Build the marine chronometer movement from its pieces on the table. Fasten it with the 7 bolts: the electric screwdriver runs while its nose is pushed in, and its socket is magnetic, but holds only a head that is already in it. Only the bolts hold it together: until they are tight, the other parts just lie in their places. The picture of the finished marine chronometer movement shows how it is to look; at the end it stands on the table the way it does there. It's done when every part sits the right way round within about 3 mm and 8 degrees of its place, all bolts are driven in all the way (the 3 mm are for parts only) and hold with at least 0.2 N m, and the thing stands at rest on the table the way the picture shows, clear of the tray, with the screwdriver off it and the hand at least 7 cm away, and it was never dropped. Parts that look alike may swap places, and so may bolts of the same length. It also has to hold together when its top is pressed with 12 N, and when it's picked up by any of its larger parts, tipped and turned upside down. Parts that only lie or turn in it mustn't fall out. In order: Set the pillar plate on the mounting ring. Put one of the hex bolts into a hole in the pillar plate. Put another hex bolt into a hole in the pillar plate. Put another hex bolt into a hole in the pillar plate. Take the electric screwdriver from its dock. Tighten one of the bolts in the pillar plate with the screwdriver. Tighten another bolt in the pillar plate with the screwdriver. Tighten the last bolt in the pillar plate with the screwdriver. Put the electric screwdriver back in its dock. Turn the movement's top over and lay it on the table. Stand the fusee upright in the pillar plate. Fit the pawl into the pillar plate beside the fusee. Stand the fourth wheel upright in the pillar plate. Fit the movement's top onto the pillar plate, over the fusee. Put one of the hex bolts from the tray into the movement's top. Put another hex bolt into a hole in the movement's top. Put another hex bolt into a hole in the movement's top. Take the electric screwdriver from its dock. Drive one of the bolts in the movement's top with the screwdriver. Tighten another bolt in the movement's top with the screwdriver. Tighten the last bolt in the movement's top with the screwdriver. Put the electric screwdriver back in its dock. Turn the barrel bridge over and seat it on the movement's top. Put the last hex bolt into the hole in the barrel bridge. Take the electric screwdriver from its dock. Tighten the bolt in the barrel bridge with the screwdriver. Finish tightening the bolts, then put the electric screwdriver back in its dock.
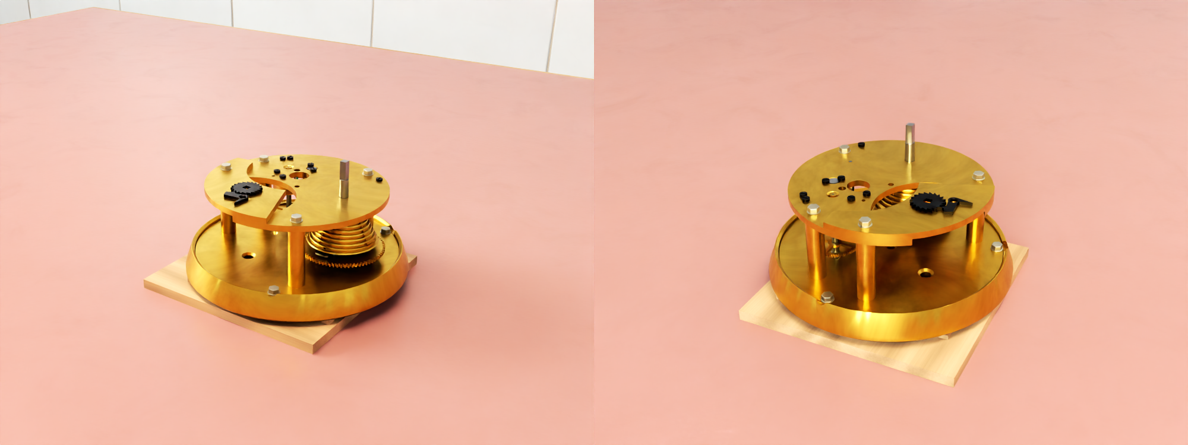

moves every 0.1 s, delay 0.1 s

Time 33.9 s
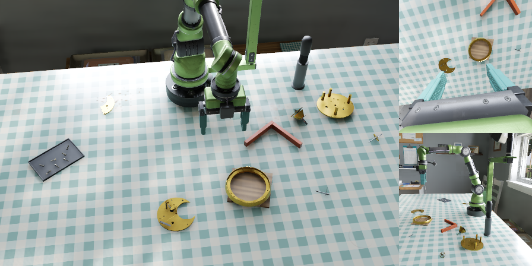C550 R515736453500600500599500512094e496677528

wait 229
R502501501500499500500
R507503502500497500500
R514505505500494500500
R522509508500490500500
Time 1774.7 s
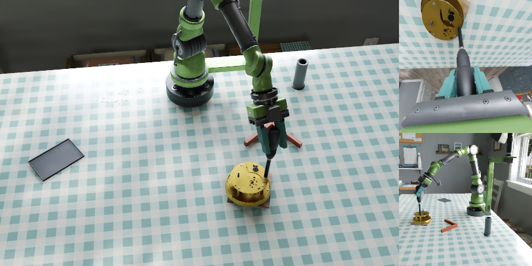C550 R549751447523582447592500540039e500674540

hold
hold
R500502501
R500499501
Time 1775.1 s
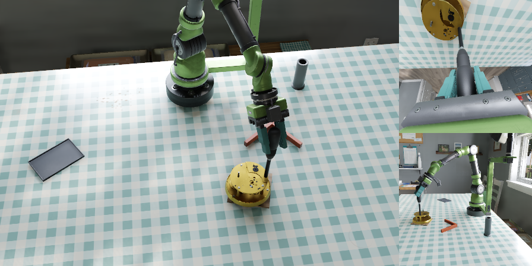C550 R549751447523582447592500539039e500674540

R500495500
R500491499
R498488494
R496490487
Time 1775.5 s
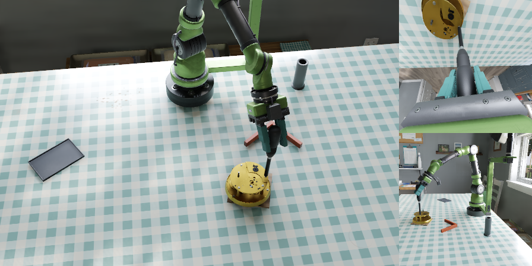C550 R549748446523582447592500539039e500674540

R495496484
R495501485
R495505489
R497507495
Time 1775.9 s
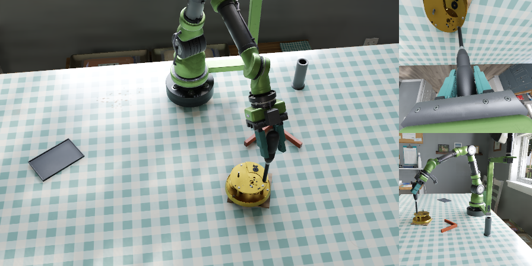C550 R547748440523582447592500539039e501675536

R499507498
R500505500
R500504500
R500503500
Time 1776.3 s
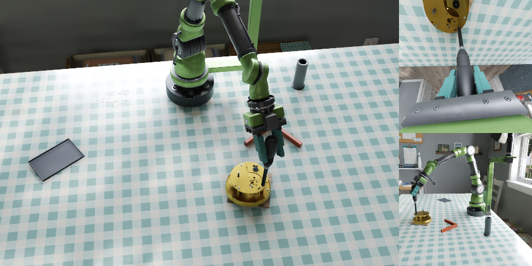C550 R547750439523582447592500539039e502676535

R500503500
R499504500
R500505500
R500505500
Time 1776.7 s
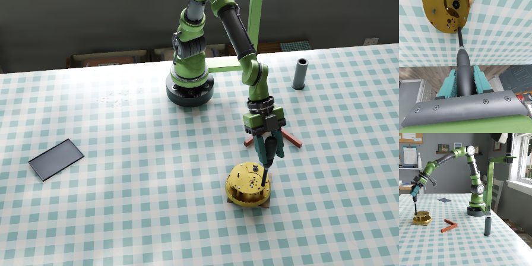C550 R547751439523582447592500539039e502676535

R500506501
hold
hold
R500504500
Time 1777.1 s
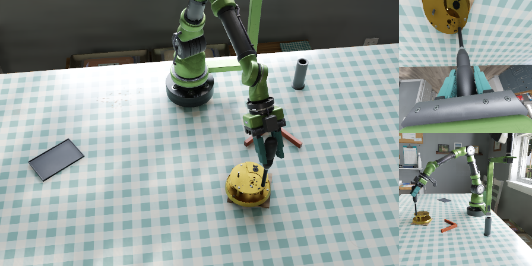C550 R547752439523581447592500540039e502676535

hold
hold
hold
hold
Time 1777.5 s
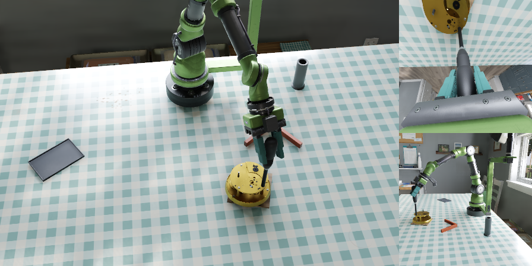C550 R547752439523582447592500540039e502676535

hold
hold
hold
hold
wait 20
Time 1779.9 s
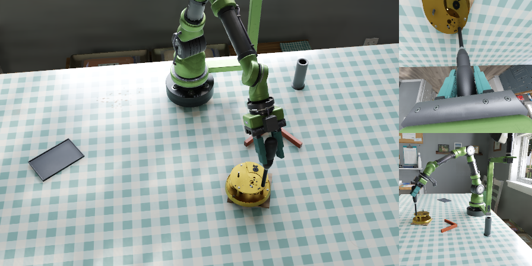C550 R547752439523582447592500540039e502676535

hold
R500501500
R500497500
R500493500
R500488501
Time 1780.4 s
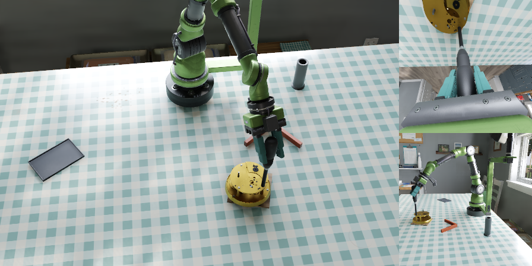C550 R547751439523582447592500539039e502676535

R502486506
R504490511
R505496515
R505501516
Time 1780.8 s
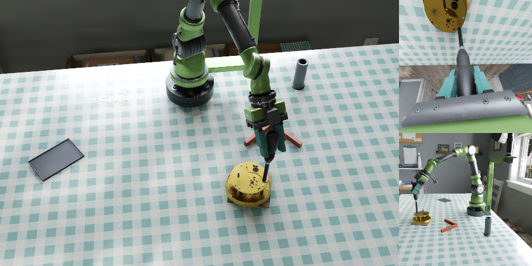C550 R548747442523582447592500540039e501675538

R504504512
R502506507
R501506503
R500505501
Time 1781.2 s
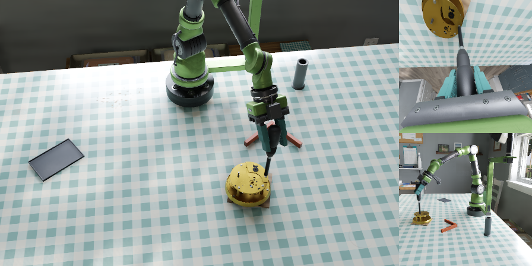C550 R549749447523582447592500539039e500674541

R500503500
R500503500
R500503500
R500504500
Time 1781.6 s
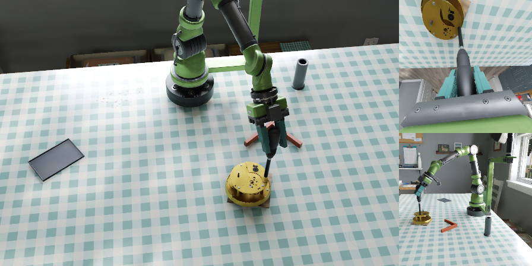C550 R549750447523582447592500540039e500674540

R500506500
R500506500
R500506500
hold
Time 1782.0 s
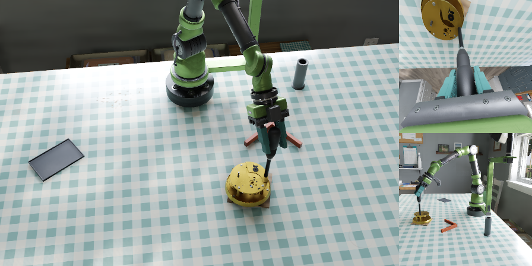C550 R549751447523582447592500540039e500674540

hold
R500504500
hold
hold
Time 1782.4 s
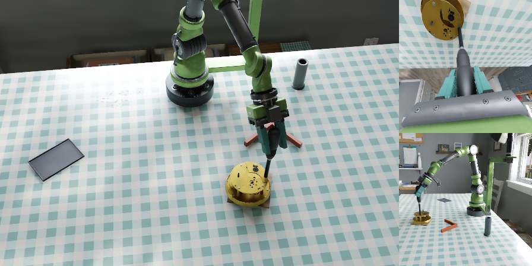C550 R549751447523582447592500540039e500674540

hold
hold
hold
hold
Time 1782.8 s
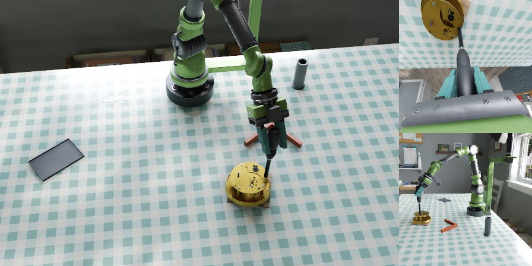C550 R549751447523582447592500540039e500674540

hold
hold
hold
hold
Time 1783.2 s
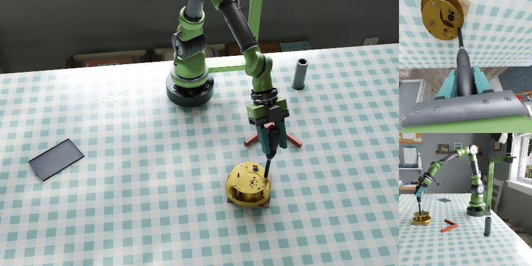C550 R549751447523582447592500540039e500674540

hold
hold
hold
hold
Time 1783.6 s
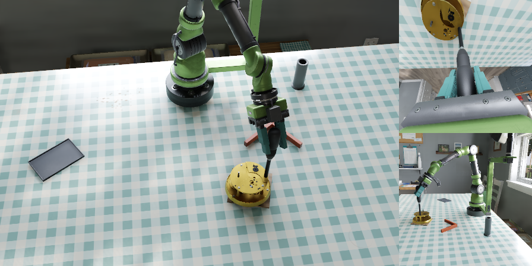C550 R549751447523582447592500540039e500674540

hold
hold
hold
hold
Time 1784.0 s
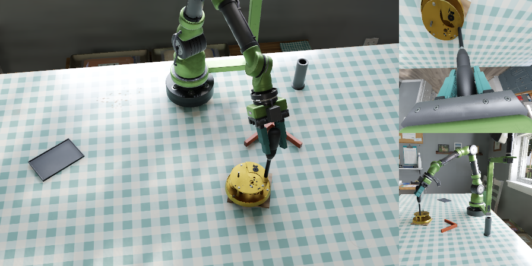C550 R549751447523582447592500540039e500674540

hold
hold
hold
hold
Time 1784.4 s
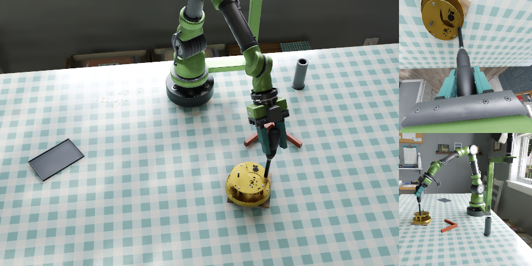C550 R549751447523582447592500540039e500674540

hold
hold
hold
hold
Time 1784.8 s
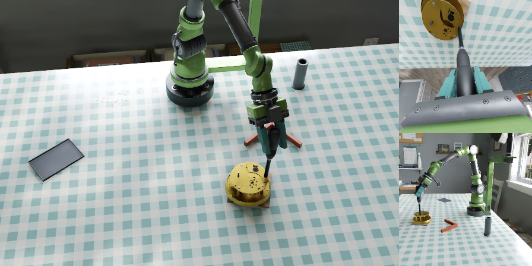C550 R549751447523582447592500540039e500674540

hold
hold
hold
hold
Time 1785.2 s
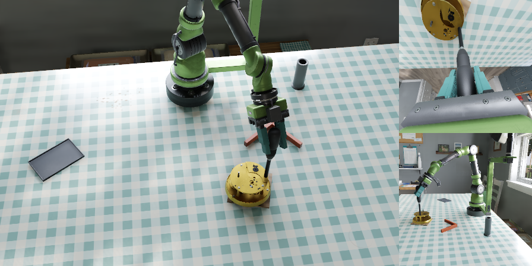C550 R549751447523582447592500540039e500674540

R500502500
R500499500
R500495500
R500491499
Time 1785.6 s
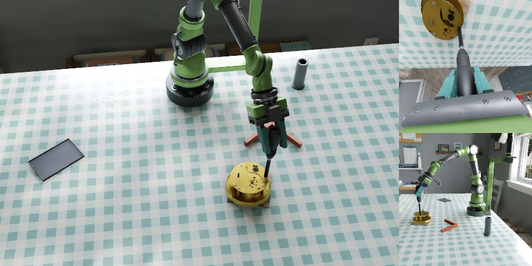C550 R549751447523582447592500539039e500674540

R498488494
R495491487
R494498484
R495502485
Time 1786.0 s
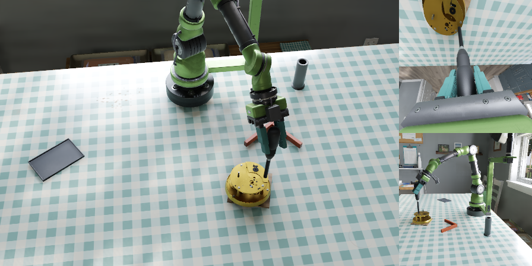C550 R548747443523582447592500539039e500674539

R497505490
R498507496
R499507499
R500505500
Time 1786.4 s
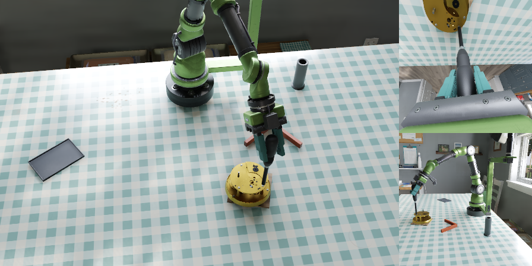C550 R547750439523582447592500539039e501676535

R501503500
R501502500
R500503501
R500504501
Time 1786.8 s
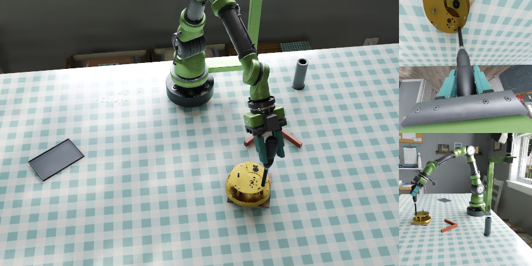C550 R547751439522582447592501540039e502676535

R500505501
R500506500
hold
R501505500
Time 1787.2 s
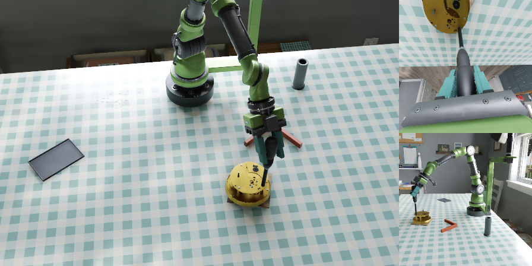C550 R547752439523582447592500540039e502676535

R501505501
hold
hold
R500504500
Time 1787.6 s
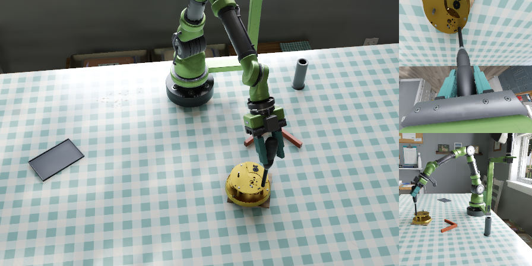C550 R547752439523582447592501540039e502676535

hold
hold
hold
hold
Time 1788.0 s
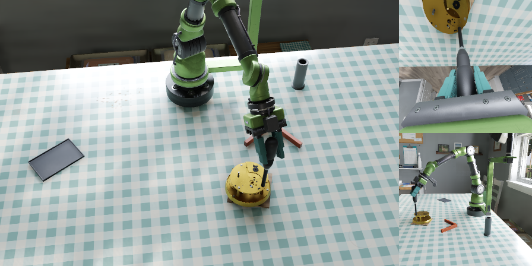C550 R547752439522582447592501540039e502676535

hold
hold
hold
hold
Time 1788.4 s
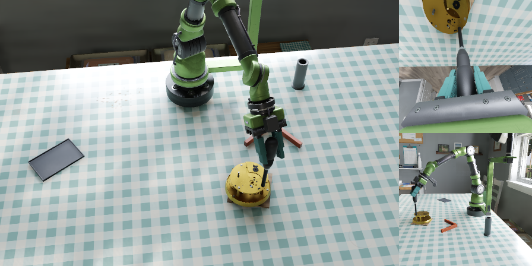C550 R547752439522582447592501540039e502676535

hold
hold
hold
hold
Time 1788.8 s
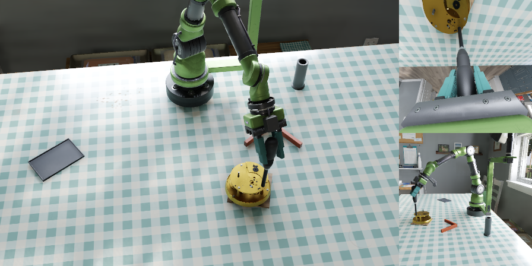C550 R547752439522582447592501540039e502676535

hold
hold
hold
hold
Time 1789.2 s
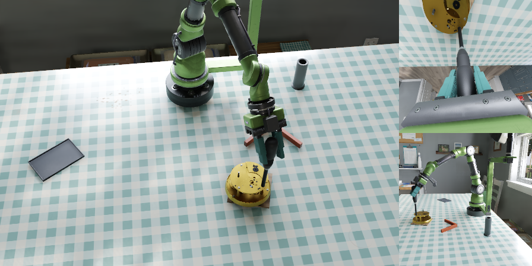C550 R547752439522582447592501540039e502676535

hold
hold
hold
hold
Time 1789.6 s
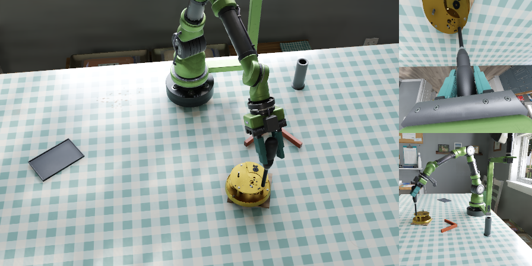C550 R547752439522582447592501540039e502676535

hold
hold
hold
hold
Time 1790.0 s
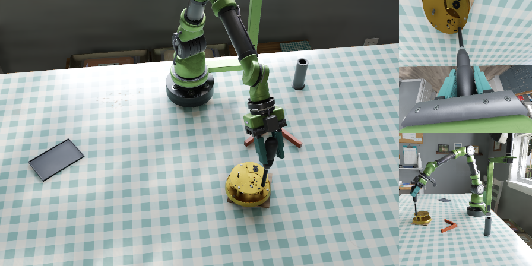C550 R547752439522582447592501540039e502676535

hold
hold
R500501501
R500497501
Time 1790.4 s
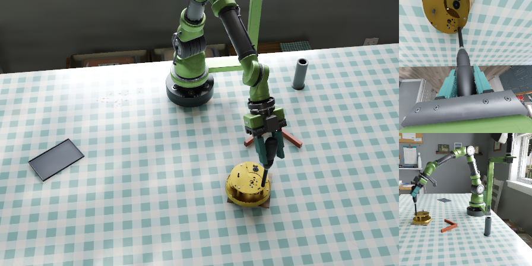C550 R547752439522582447592501540039e502676535

R500493500
R501489501
R503486506
R504490511
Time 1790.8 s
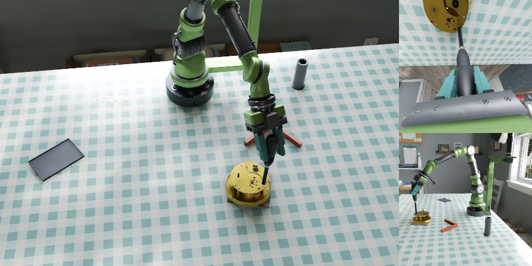C550 R547748440523582447592500539039e501675536

R505496515
R505502516
R504504511
R502506506
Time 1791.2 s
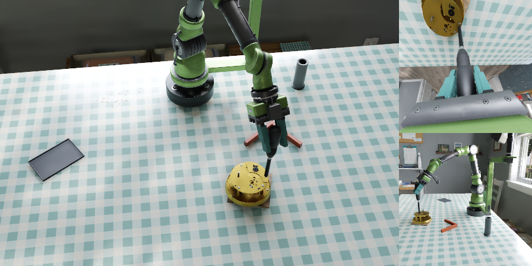C550 R549748446523582447592500539039e500674540

R501506503
R500505501
hold
R499502500
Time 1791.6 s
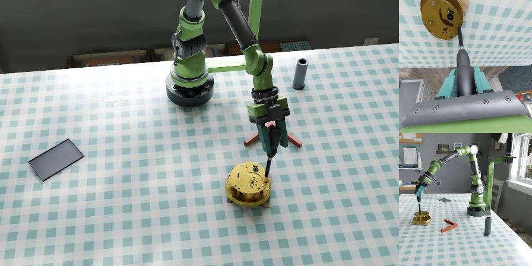C550 R550750447523582447592500539039e500674540

R499504500
R500505500
R500506500
R500506500
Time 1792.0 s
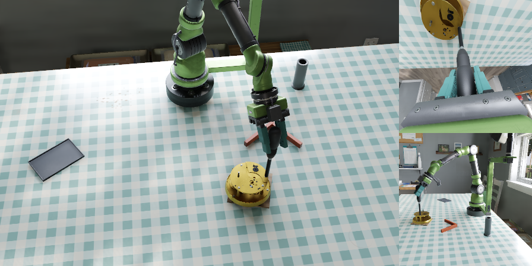C550 R550750447523581447592500540039e500674540

R499507500
hold
hold
hold
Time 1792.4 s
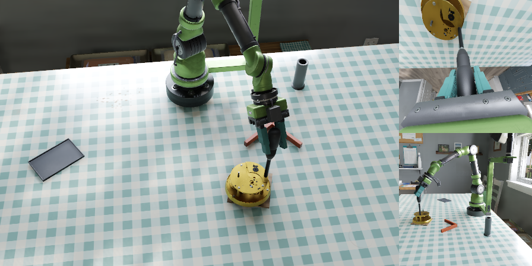C550 R549751447523582447592501540039e501674540

hold
hold
hold
hold
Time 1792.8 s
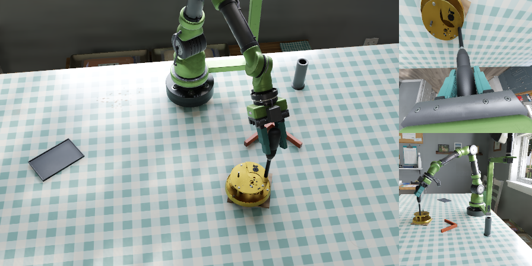C550 R549751447522582447592501540039e501674540

hold
hold
hold
hold
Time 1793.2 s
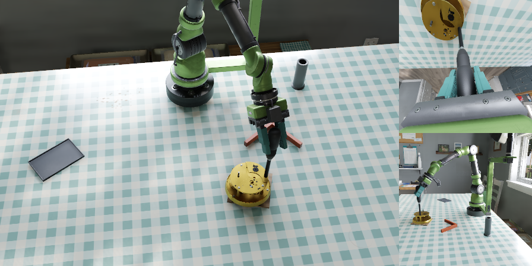C550 R549751447522582447592501540039e501674540

hold
hold
hold
hold
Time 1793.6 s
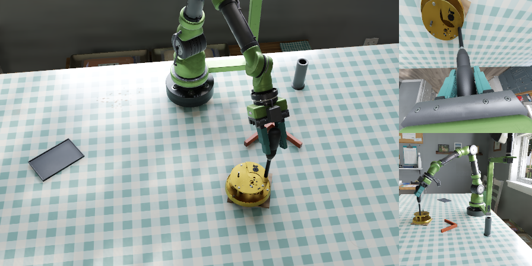C550 R549751447522582447592501540039e501674540

hold
hold
hold
hold
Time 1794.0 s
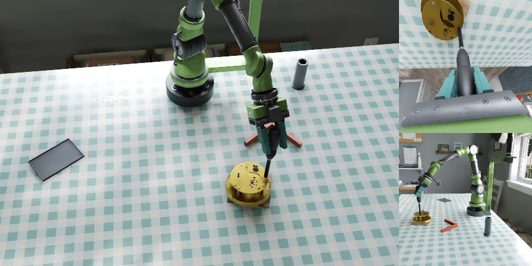C550 R549751447522582447592501540039e501674540

hold
hold
hold
hold
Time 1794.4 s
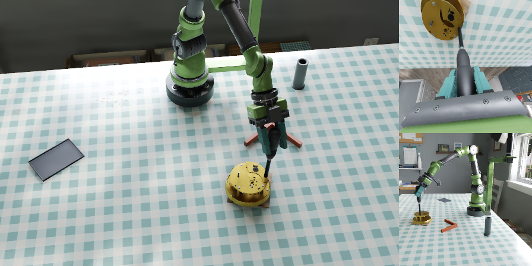C550 R549751447522582447592501540039e501674540

hold
hold
hold
hold
